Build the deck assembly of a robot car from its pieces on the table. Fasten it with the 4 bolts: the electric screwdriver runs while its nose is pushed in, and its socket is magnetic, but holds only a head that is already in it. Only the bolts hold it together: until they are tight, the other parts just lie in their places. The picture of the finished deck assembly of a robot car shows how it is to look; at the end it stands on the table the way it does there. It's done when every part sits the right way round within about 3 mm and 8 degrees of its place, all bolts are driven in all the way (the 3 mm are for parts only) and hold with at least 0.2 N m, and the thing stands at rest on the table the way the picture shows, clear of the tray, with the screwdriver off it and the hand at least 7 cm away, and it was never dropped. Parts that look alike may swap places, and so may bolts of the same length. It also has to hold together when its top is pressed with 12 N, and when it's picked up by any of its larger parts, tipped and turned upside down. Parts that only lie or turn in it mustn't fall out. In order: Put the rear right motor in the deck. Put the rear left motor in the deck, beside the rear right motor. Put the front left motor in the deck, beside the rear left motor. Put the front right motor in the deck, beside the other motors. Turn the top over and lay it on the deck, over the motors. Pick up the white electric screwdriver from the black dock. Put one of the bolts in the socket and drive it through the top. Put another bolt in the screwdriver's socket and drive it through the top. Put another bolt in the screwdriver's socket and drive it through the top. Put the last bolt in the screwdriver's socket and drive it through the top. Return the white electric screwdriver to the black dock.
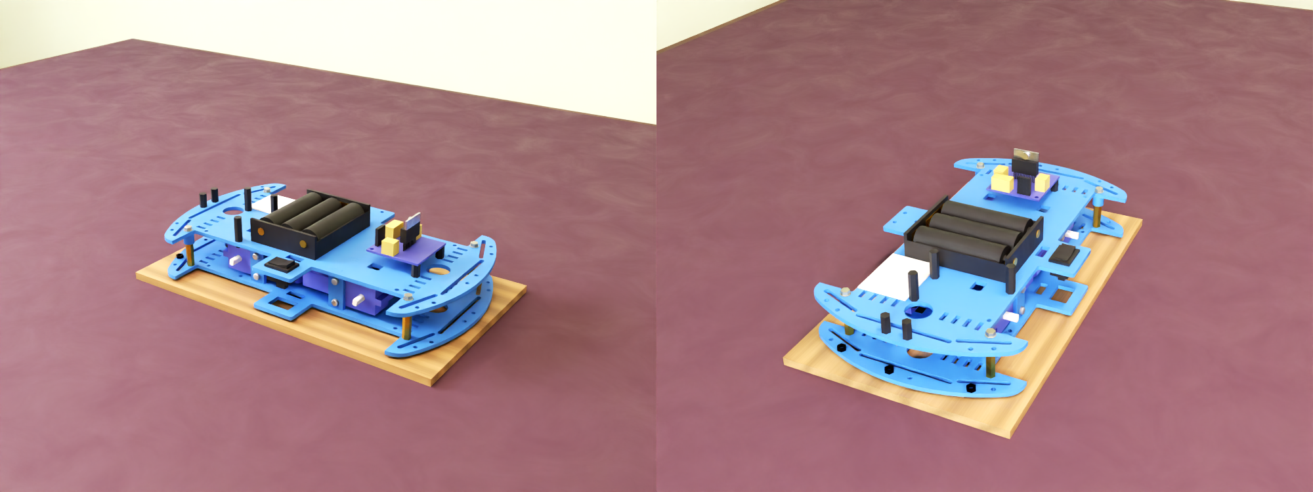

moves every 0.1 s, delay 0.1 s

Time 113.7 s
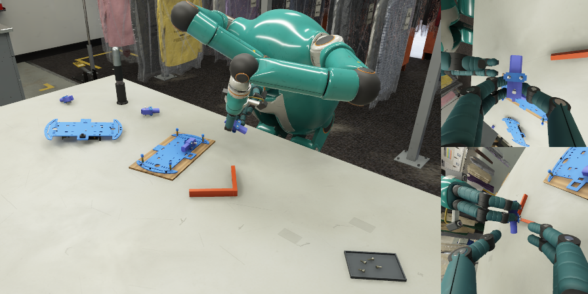C528 R518625539472541413458576549044t500469646i512530646m488530646e472561588 L508625527488586549472544415016t500517645i512484646m488484646e589587498

R497508485500500499500
R496509483
R495507485
R496505488
R497503491
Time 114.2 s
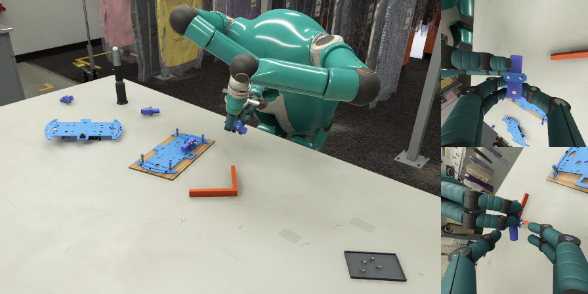C528 R516629532472541413459577549044t500469646i512530646m488530646e471563587 L508625527488586549472544415016t500517645i512484646m488484646e589587498

R499502494t500505500i500496500m500496500
R500501497
Rt500505500i500496500m500496500
Rt500505500i500496500m500496500
Rt500505500i500496500m500496500
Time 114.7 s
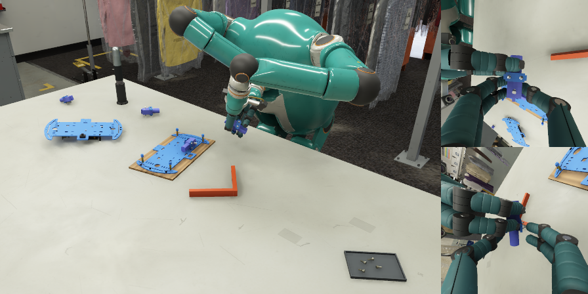C528 R516630529472541413458576549035t500474646i512527646m488526646e470564587 L508625527488586549472544415016t500517645i512484646m488484646e589587498

Rt500505500i500496500m500496500
Rt500505500i500496500m500496500
Rt500505500i500496500m500496500
Rt500505500i500496500m500496500 Lt500475488
Rt500505500i500496500m500496500
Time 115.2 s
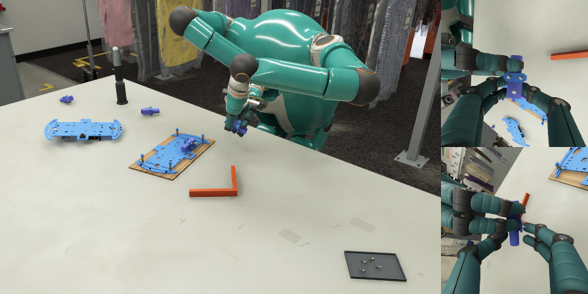C528 R516630529472541413458576549021t500482645i512520646m488520646e470564587 L508625527488586549472544415016t500517645i512484646m488484646e589587498

Rt500505500i500496500m500496500
Rt500501500i500501500m500496500
Rt500499500m500496501 Li500523490
Rm500496501
Rm500495500
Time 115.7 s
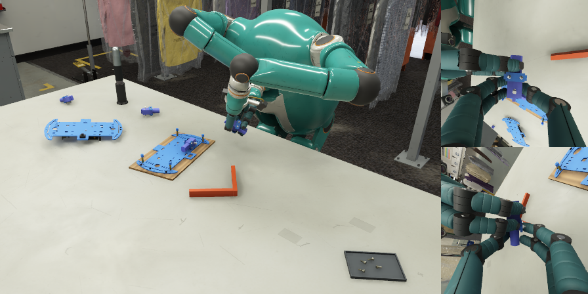C528 R516630529472541413458577549016t500484646i512520647m488515646e470564587 L508625527488586549472544415016t500517645i512484646m488484646e589587498

Rt500502499m500499499
Rt500513494i500492497m500492496
Rt500523489i500484494m500484493
Rt500528485i500479492m500478490
Rt500526486
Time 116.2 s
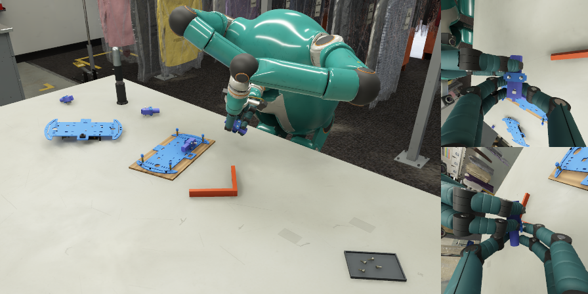C528 R516630529472541413458576549012t500486645i512519646m488513646e470564587 L508625527488586549472544415016t500517645i512484646m488484646e589587498

hold
Ri500479491
R500500500500500500500
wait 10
Ri500478491
hold
hold
Li500523489
Rt500525487
hold
hold
hold
hold
hold
Ri500478490
hold
hold
hold
hold
Lt500478490i500520491m500520491
Lt500490497i500509497m500509497
Lt500501500i500499500m500499500
Rt500524487 Lt500502500i500498500m500498500
Lt500503500i500497500m500497500
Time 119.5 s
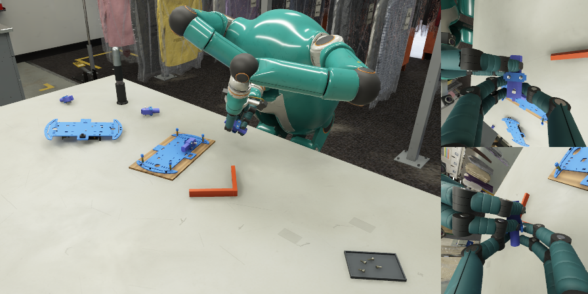C528 R516630529472541413459576550011t500487645i512519646m488513646e470564587 L508625527488586549472544415019t500518646i512482647m488482647e589587498

Lt500504500i500497500m500497500
Lt500510500i500491500m500490500
Lt500512500i500488500m500488500
hold
Ri500477490
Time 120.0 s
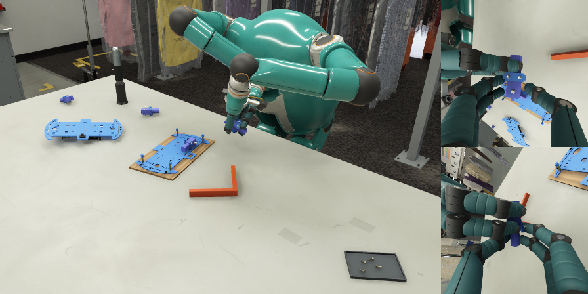C528 R516630529472541413459576549011t500487644i512519646m488513646e470564587 L508625527488586549472544415041t500530646i512472647m488472647e589587498

hold
Lt500501500
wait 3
L501495497
Rt500523488i500477489 L502488493
R496500502501502496500 L503480489
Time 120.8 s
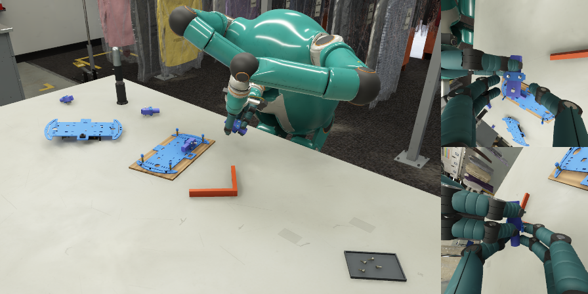C528 R516630529472541413459576549011t500487644i512519646m488513646e470564587 L508624527488586549472545415047t500533646i512468647m488468647e589586498

R491501504502505491500 L503476486
R484502506504508483500 L503476487e499486501
R479503507506512476500 L503478488
R477503507507514475500 L502482490
R478503507507514477500 L501487492500500499500
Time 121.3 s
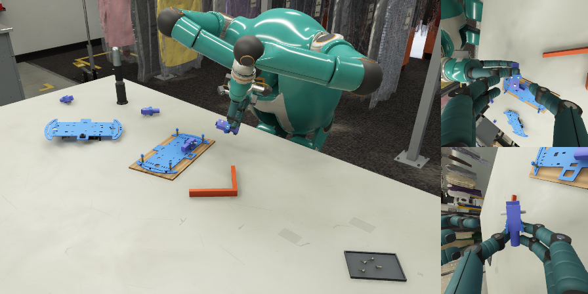C528 R508631532474555421489580559011t500487644i512519646m488513646e460566592 L510612520488586549472544415047t500533646i512468647m488468647e589581499

R480502506506513479500 L501492496
R482502506505513481500 L500497499
R481502507506515481500
R480503507507516481500
R480503507507516482500
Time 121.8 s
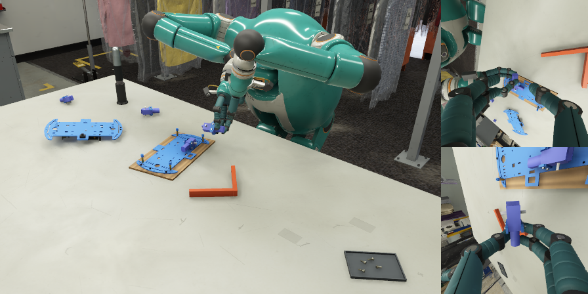C528 R498633536479573435535568564011t500487644i512519646m488513646e445570603 L510609518489586549472545415047t500533646i512468647m488468647e588579499

R482503506506516484500
R481502506507517485500
R481502506508518485500
R481503506508519485500
R482503506508519487500e493501510
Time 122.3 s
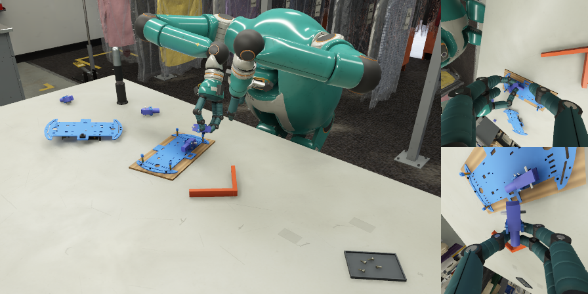C528 R486635540485587453575540552011t500487644i512518646m488513646e436574612 L510609518489586549472545415047t500533646i512468647m488468647e588579499

R481502506508519488500
R481502506508520488500
R481504507509520488500
R481502506509520490500 L500499500
R481503506509520491500t500523489i500476489
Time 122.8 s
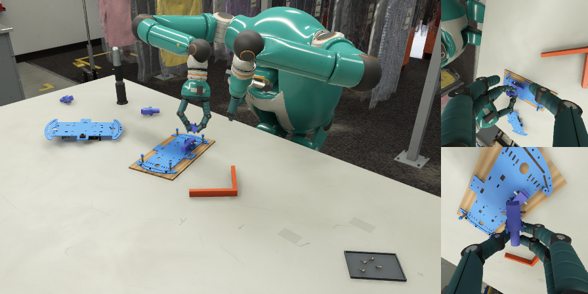C528 R477636543491595471595517527011t500487644i512518646m488513646e434575616 L510609518489586549472545415047t500533646i512468647m488468647e588578499

R480503506510522491500
R480503506510522492500
R480503506510521494500
R478504507512523494500t500523488e501499498
R476505508514527494500m500479490
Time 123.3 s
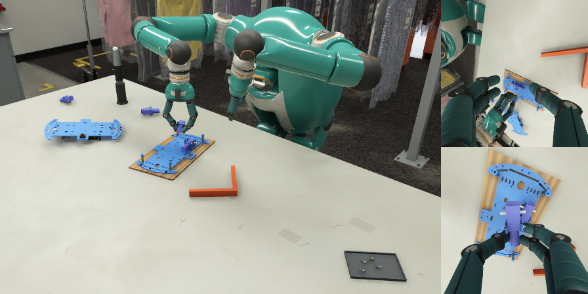C528 R465638548499600494599500484011t500487645i512518646m488513646e432577618 L510609518489586549472545415047t500533646i512468647m488468647e588578499

R478509507513525495500
R483513506510519497500
R490517504506511499500
R497518501
R500512499
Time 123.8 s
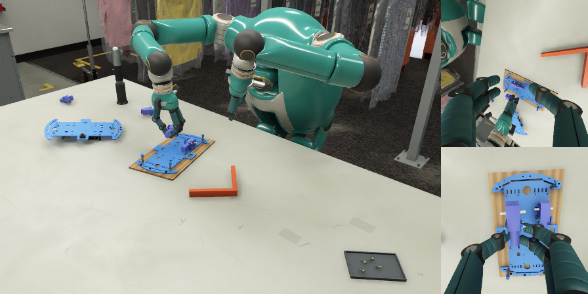C528 R458645551505599509590500456011t500487645i512518646m488513646e433580617 L510609518489586549472545415047t500533646i512468647m488468647e588579499

R500504499500500500500
Ri500477488
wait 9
Ri500476488
hold
hold
hold
hold
Rt500523489
hold
hold
hold
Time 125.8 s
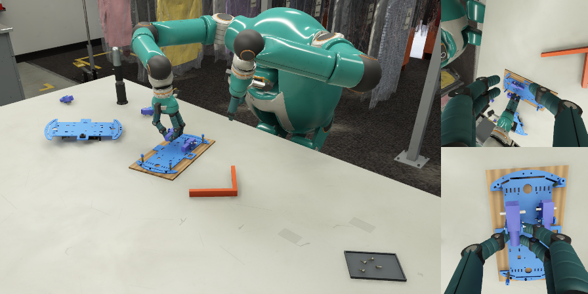C528 R458647550505599509590500456011t500487645i512518646m488513646e433582616 L510609518489586549472545415047t500533646i512468647m488468647e588579499

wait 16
R499504501498501499500
R499508501497502497500
R499511501497502497500
R500512500
R500510500
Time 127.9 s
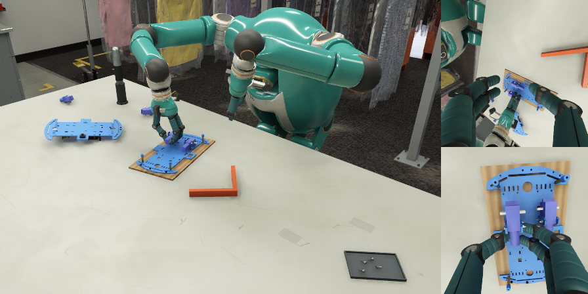C528 R457650550508600505589495454011t500487645i512518646m488513646e432584618 L510609518489586549472545415047t500533646i512468647m488468647e588579499

R500507500
R500504500
R500502500
R499501500
hold
R498501501
hold
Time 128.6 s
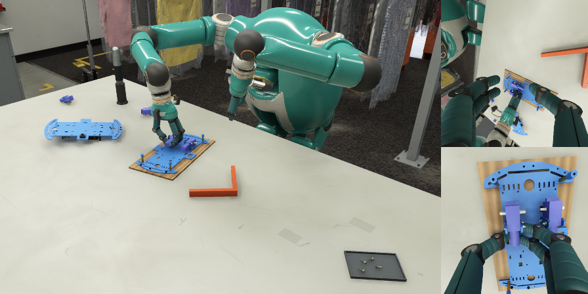C528 R457653550508600505589495454011t500487645i512518646m488513646e431586618 L510609518489586549472545415047t500533646i512468647m488468647e588579499

R499501500i500476487
R500501499
R500501498
hold
R500500499
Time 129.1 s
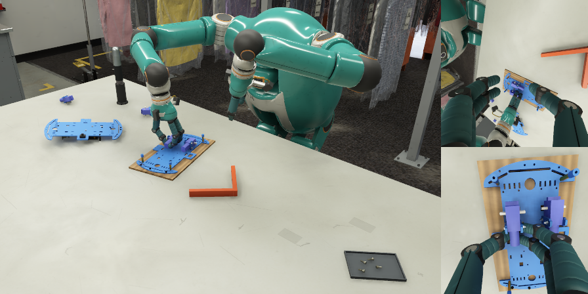C528 R457653550508600506588495454011t500487645i512518645m488513646e432586618 L510609518489586549472545415047t500533646i512468647m488468647e588579499

R499499500498500501500
R499499500496500502500
R499499501495500503500t500523489e495494508
R501500502494500503500
R502499502494500503500
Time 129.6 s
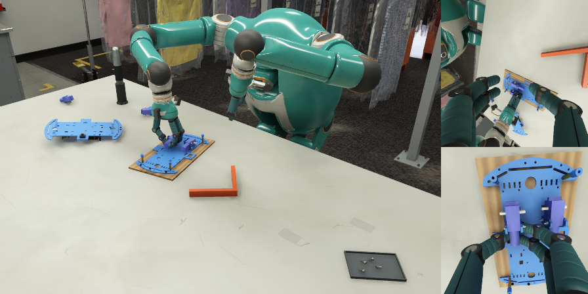C528 R457653550504600498589495454011t500487645i512518645m488513646e430585621 L510609518489586549472545415047t500533646i512468647m488468647e588580499

R502499502496500502500i500476488
R501501502498500501500
R500501501500499500500
R500501500502500499500
R501501500502500498500
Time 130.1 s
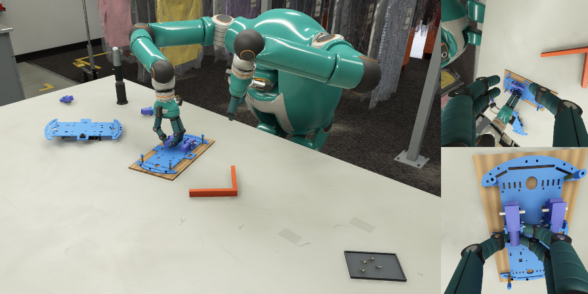C528 R457653551503600495589495455011t500487645i512518645m488512646e429584623 L510609518489586549472545415047t500533646i512468647m488468647e588579499

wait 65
Rt500513495i500486494m500488495
Rt500501500i500499500m500499500
Rt500499500i500501500m500501500
Rt500498500i500503500m500502500
Rt500497500i500504500m500503500
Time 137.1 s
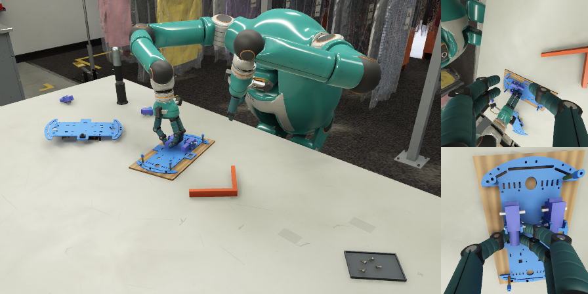C528 R457653551504600496589495454014t500485646i512519646m488514647e429585622 L510609518489586549472545415047t500533646i512468647m488468647e588579499

Rt500491499i500508500m500509499
Rt500490500i500506501m500509500
Rt500493500i500503501
Ri500499501
hold
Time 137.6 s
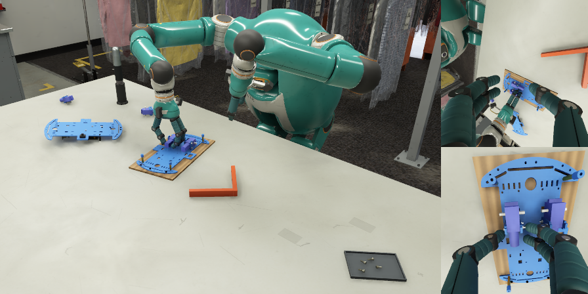C528 R458653551504600496589495455032t500475645i512525646m488523646e429585622 L510609518489586549472545415047t500533646i512468647m488468647e588579499

Rm500501500
hold
R499496500
R499487500
R498479503500501500500
R495475511501504499500
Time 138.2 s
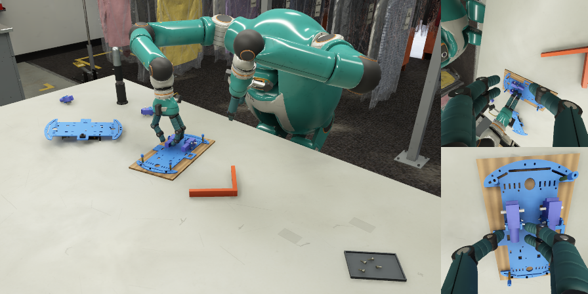C528 R457649551504600496589494454033t500474645i512524647m488524647e429584623 L510609518489586549472545415047t500533646i512468647m488468647e588579499

R490478521502507498500t500493500i500508500m500508500
R484487531502511497500e489490531
R481495536503513496500t500494500
R482498534503511496500
R485499531503510497500
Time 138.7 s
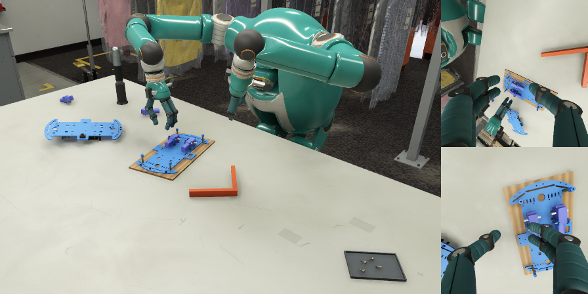C528 R449642567509600499578492438047t500467645i512532647m488532647e423578639 L510609518489586549472545415047t500533646i512468647m488468647e588579499

R486498529502510498500
R485499530503510497500
R483500532503511497500e497494532
R483499532503511497500
R484498531503510497500
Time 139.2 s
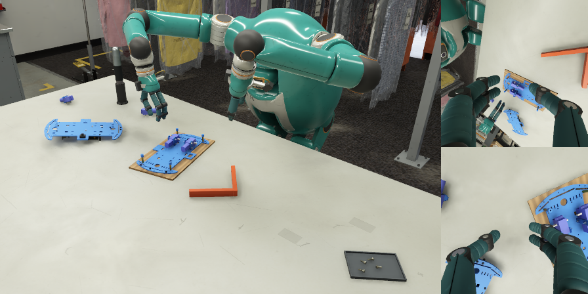C528 R441641582513599501565492425048t500467645i512532647m488532647e421577653 L510609518489586549472545415047t500533646i512468647m488468647e588579499

R484498529503510497500
R484499528504510498500
R484500529504510498500
R484500532504511498500
R484499534504511497500
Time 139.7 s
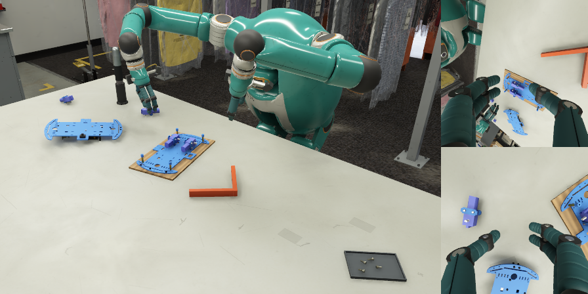C528 R433640598518598504549494413048t500467645i512532647m488532647e422575669 L510609518489586549472545415047t500533646i512468647m488468647e588579499

R484499532504510497500
R483500533504511498500
R482501536504512498500
R485505532504510498500
R494512518503506498500
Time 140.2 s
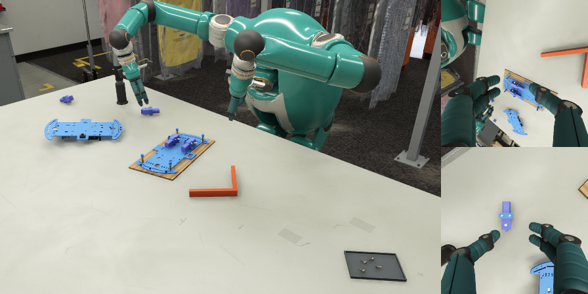C528 R424640617524597506530499405048t500467645i512532647m488532647e426572684 L510609518489586549472545415047t500533646i512468647m488468647e588579499

R501514506
hold
R500502500
hold
R500500500
hold
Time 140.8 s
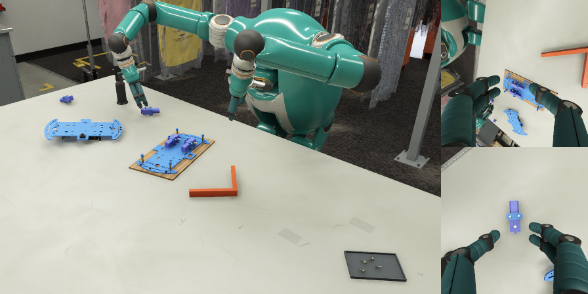C528 R423645620525596507527500404048t500467645i512532647m488532647e427573686 L510609518489586549472545415047t500533646i512468647m488468647e588579499

hold
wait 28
R502506500500500501500
R504512500
R505517501500500501500
R505520501
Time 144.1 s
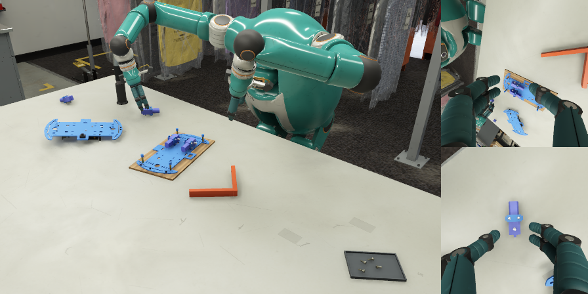C528 R424648620524597507527500404048t500467645i512532647m488532647e426573686 L510609518489586549472545415047t500533646i512468647m488468647e588579499

R505518501e499501498
R503512500t500502500i500497500m500497500
R501506500t500505500i500495500m500495500
Ri500495500m500495500
Rt500505500i500495500m500495500
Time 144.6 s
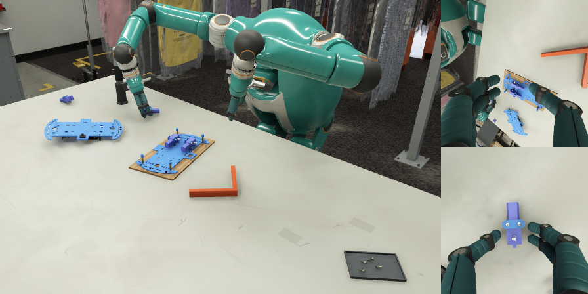C528 R426655620524597507527501404042t500470645i512529647m488529647e426575685 L510609518489586549472545415047t500533646i512468647m488468647e588579499

Rt500505500i500495500m500495500
Rt500505500i500495500m500495500
Rt500505500i500495500m500495500
Rt500505500i500495500m500495500
Rt500505500i500495500m500495500
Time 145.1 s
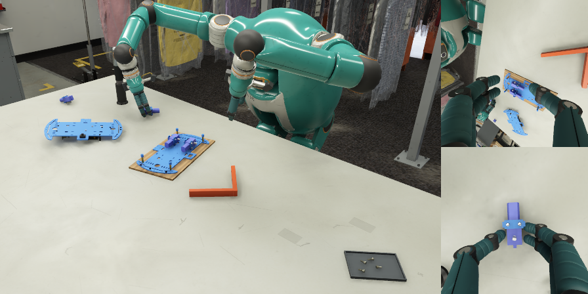C528 R426655620524597507527500404026t500478645i512521647m488521647e426575686 L510609518489586549472545415047t500533646i512468647m488468647e588579499

Rt500505500i500495500m500495500
Rt500505500i500495500m500495500
Rt500500499i500499500m500498500
Rt500509496i500493497m500493497
Rt500519491i500485494m500486494
Rt500528486i500478491m500479491
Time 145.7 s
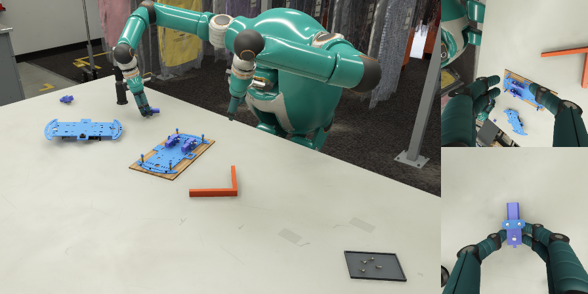C528 R426655620524597507527500404019t500481645i512517647m488517647e426575686 L510609518489586549472545415047t500533646i512468647m488468647e588579499

Ri500479491
Rm500479491
hold
hold
hold
hold
hold
hold
hold
hold
hold
hold
hold
hold
hold
hold
hold
Rt500525487
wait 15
Rt500525488
hold
hold
hold
hold
hold
R500498500 L500500500500501501500t500499500i500501500m500501500
R500492499 L498501500500504504500t500496499i500504499m500504499
R501484497499500500500 L496502501499508508500t500492499i500507499m500507499
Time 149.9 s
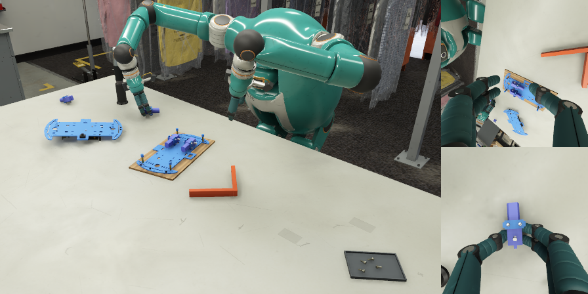C528 R426655620524597507527501404016t500483644i512517646m488517646e426574686 L510609518489586549472544415047t500533646i512468647m488468647e588579499

R506479488498498499500 L493503503499514515500t500499500i500501500m500501500
R512479478498495497500 L491504505499518520500
R517483468497493495500 L491505504499518519500
R518488463496493495500i500478490 L492504504499517518500
R516492466496494496500 L492504504498516518500m500499500
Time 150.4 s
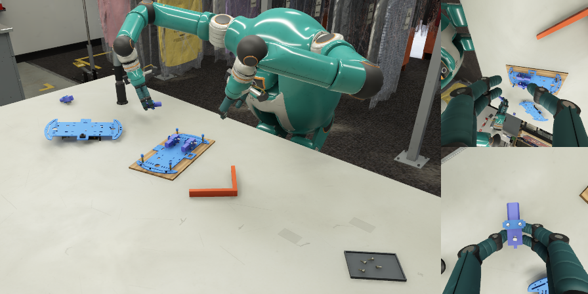C528 R431645611527596505533496406016t500483644i512517646m488517646e425574681 L506610520479583552440531426042t500530645i512471647m488471647e590583499

R514494471496494496500e495502476 L492504504497515518500
R514493471496494496500 L493504504497515518500
R515492468496494495500 L493504504496514517500
R514493469496494496500 L492504504496514518500
R513494472496495497500 L491505505495515519500
